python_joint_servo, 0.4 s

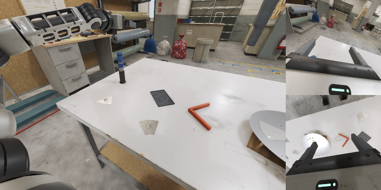R joints 129 18 -85 73 -56 115 -115, 397 -69 367, 0 0 -100, 0 100 0, 110. L joints 133 69 -121 87 55 -30 -129, 627 463 359, 98 12 -17, 13 -99 5, 110. Torso joints 267. Base. Head 31 35. Camera 116 45 398, 70 42 -57, 51 -86 0
right.servo_j([2.251, 0.311, -1.481, 1.282, -0.984, 2.003, -2.003])
right.gripper.move(0.110)
left.servo_j([2.329, 1.203, -2.116, 1.521, 0.960, -0.526, -2.244])
left.gripper.move(0.110)
torso.move(0.267)
base.move(0.000, 0.000, 0.000)
head.move(0.538, 0.611)

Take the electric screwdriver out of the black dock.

left.servo_j([2.332, 1.196, -2.151, 1.496, 1.053, -0.795, -2.280])
